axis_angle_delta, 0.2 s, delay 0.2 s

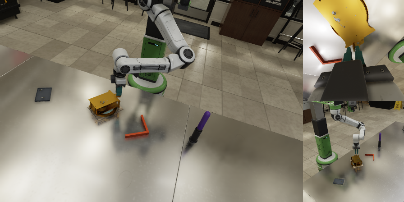R 664 -17 123, 0 0 -100, -84 -55 -1, 14. Base. Camera 1426 272 846, -73 -9 -68, -28 95 17

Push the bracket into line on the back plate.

position: 0.0 0.1 -1.1
base: 0.0 0.0 0.0
